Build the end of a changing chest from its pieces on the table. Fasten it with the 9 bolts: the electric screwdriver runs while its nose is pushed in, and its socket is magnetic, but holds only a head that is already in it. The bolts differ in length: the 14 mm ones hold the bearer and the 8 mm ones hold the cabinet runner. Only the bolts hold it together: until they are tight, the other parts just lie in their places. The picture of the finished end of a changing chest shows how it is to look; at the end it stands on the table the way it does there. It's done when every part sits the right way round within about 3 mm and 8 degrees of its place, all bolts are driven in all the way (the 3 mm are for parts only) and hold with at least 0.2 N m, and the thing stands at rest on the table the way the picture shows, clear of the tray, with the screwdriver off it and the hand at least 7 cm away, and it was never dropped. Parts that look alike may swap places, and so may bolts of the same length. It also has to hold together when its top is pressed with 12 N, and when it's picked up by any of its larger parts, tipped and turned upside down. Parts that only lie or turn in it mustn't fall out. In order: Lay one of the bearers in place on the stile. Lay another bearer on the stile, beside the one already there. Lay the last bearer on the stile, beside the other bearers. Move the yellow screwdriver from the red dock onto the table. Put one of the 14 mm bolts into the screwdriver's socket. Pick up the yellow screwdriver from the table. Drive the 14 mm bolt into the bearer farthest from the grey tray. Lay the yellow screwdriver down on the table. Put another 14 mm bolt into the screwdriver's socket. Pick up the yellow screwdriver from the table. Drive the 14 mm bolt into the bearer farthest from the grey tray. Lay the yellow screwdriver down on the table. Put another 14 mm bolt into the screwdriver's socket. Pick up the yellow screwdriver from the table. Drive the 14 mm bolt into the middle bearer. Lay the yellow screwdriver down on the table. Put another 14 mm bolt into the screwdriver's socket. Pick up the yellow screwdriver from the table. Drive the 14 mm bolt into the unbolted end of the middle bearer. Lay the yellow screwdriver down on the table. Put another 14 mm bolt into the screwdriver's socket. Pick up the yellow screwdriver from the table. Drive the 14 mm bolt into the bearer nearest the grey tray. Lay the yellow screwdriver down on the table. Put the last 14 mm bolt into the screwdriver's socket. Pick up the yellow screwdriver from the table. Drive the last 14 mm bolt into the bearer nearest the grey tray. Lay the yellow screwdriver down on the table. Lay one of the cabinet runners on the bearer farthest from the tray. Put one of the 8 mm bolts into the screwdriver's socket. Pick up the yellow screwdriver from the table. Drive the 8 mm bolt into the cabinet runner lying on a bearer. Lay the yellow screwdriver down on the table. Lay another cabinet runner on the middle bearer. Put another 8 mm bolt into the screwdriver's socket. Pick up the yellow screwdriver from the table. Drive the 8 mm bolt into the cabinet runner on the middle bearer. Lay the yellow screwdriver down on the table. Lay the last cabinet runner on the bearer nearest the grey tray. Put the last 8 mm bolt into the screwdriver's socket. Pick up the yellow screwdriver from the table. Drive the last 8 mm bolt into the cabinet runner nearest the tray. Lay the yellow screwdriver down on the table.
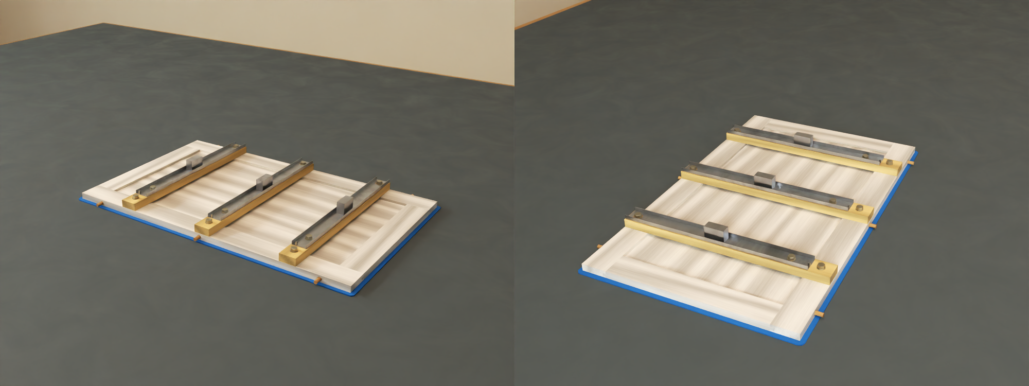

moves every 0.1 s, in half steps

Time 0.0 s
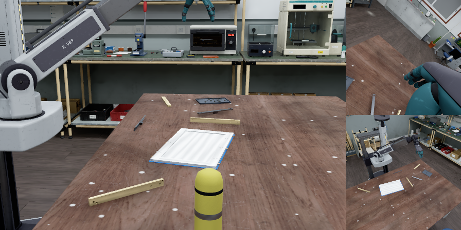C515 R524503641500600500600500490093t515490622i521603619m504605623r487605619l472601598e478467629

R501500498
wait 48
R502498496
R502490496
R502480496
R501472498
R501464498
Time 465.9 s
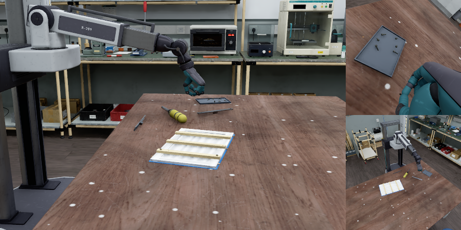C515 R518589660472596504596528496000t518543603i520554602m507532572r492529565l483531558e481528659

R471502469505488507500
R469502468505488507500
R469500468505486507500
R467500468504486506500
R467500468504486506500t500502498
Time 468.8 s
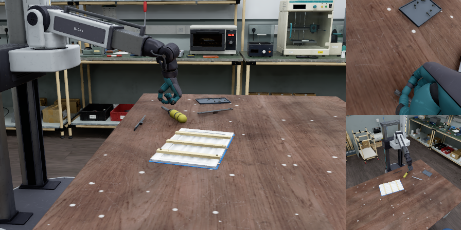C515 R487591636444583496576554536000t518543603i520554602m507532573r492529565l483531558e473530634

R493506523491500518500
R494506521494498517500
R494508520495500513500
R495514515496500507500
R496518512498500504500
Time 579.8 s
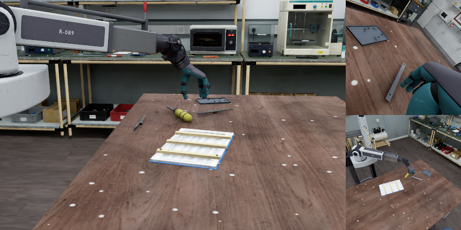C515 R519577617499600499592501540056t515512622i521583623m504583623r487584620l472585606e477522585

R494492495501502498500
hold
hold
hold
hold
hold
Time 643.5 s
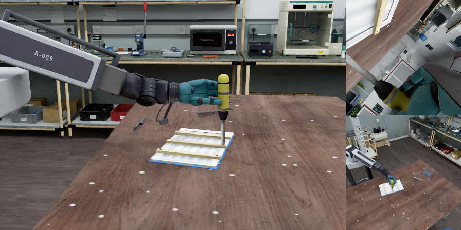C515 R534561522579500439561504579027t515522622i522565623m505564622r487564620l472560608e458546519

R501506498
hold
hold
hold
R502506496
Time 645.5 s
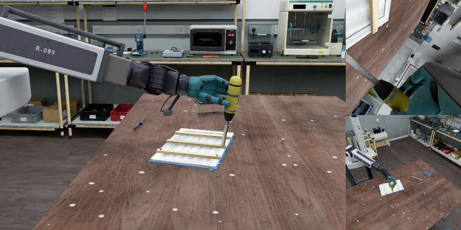C515 R540561517577522440561505579028t516522622i521565623m504564622r488564620l473560608e465537514

R532502473521500524500
R531502475519500523500i500487497m501490496r500498500
R526502480517500520500t501527491r500499500
R518494487512500513500
R508486493506500505500r500498499
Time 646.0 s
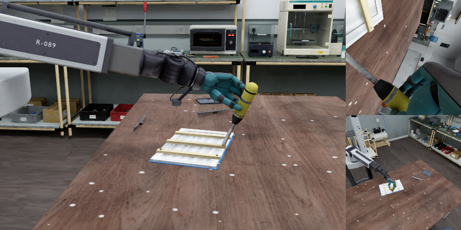C515 R547562512571545445560504580028t516521622i521565623m504564622r488564620l473560608e474529508

R501480498
R499478497
R499482497r500499500
hold
hold
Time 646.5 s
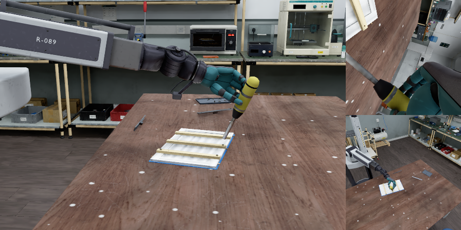C515 R547558512570546446559504580028t516521622i521565623m504564622r488564620l473560608e474526507

Rr500498500
hold
Rt500526491
Rr500497499
hold
R498492504501502503500
R496482512503502504500
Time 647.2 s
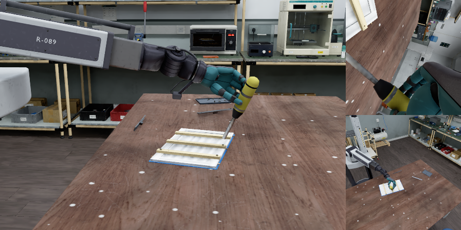C515 R547558512570546445560504580028t516521622i521565623m504564622r488563620l473560608e474525508

R489472526505504507500r500498500
R480464544510506512500
R473466558512508515500
R469484570515510519500r500497499
R468502576517512520500r500496499
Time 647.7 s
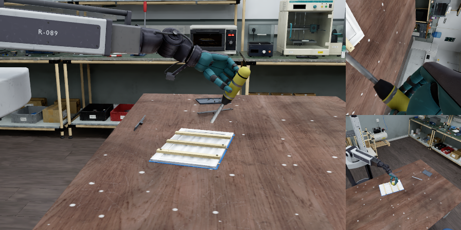C515 R541552525560559446564504576028t516521622i521565623m504564622r488563620l473560608e472515518

R467512578520512519500t499526492
R465518577520512519500r500497499
R465520577520510519500
R464522578520510519500
R465522577520512519500i499488497
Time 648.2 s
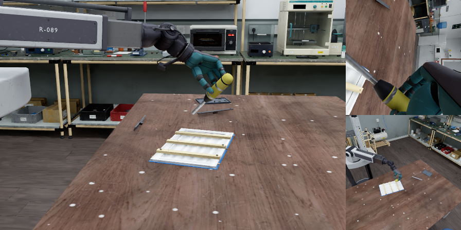C515 R532557544545575451571503570028t516521622i521564623m504564622r487563620l473560608e471513535

R464522578522512518500
R467522578522510518500
R467524578522510518500
R465526577523512516500
R465526577523512516500
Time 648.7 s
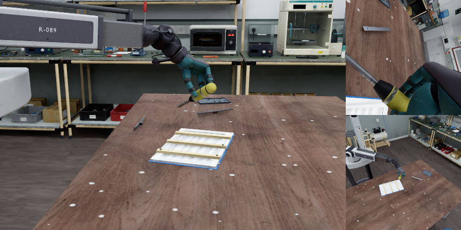C515 R522564566527589463578502563028t516521622i521564623m504564622r487563620l473560608e469515550

R465528577521512515500
R466530579521512515500
R464532578524510515500
R466530575525510513500
R465530572525512513500t500527491
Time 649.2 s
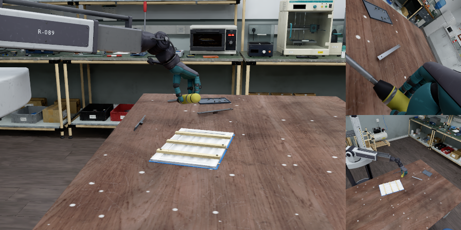C515 R511573588511597480584501555028t515521622i521564623m504564622r487563620l473560608e466520563

R467536569524512515500
R469544565523510512500
R476550555518508509500
R482552540514506507500
R490544524509504505500
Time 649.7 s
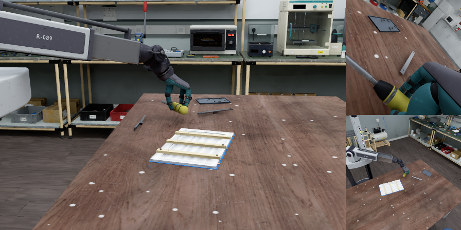C515 R502587607499600499589501546028t515521622i521564623m504564622r487563620l473560608e463531572

R495528509
R499514502503500499500
hold
hold
hold
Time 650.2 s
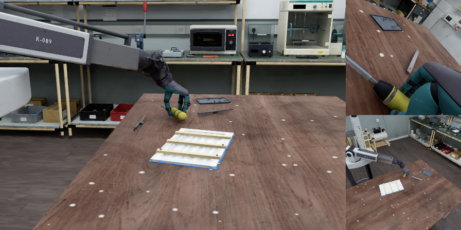C515 R501592609499600502589500545028t515521622i521564623m504564622r487563620l473560608e463536573

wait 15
R501498498
R501502498
R503504499
R503504499
R502502496502498501500
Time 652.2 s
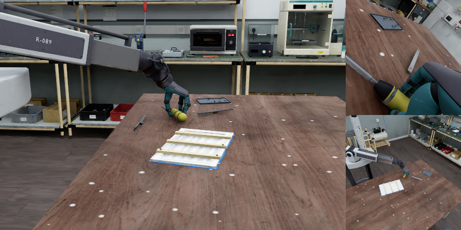C515 R502593609499600502589500545028t515521622i521564623m504564622r487563620l473560608e463537573

R502502496
R501502498
R503504499
Rr501497499
R501496498
